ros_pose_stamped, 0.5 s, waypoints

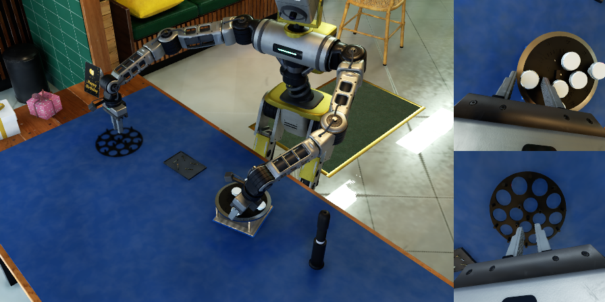R 458 -562 67, 0 0 -100, -23 -97 0, 23. L 588 105 86, -2 -41 -91, -100 4 0, 51. Base. Camera 1542 733 1280, -63 -44 -64, -57 82 -1
right_pose: {position: {x: 0.4584, y: -0.5617, z: 0.0675}, orientation: {x: -0.993, y: 0.115, z: 0.002, w: 0.000}}
right_gripper: {position: 0.0232}
left_pose: {position: {x: 0.5877, y: 0.1048, z: 0.0863}, orientation: {x: 0.677, y: -0.705, z: 0.147, w: 0.153}}
left_gripper: {position: 0.0509}
base: {forward: 0.0000, left: 0.0000, turn_left: 0.000}

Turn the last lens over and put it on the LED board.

right_pose: {position: {x: 0.4585, y: -0.5617, z: 0.0675}, orientation: {x: -0.993, y: 0.115, z: 0.002, w: 0.000}}
left_pose: {position: {x: 0.5884, y: 0.1041, z: 0.0865}, orientation: {x: 0.677, y: -0.705, z: 0.147, w: 0.153}}
left_gripper: {position: 0.0442}
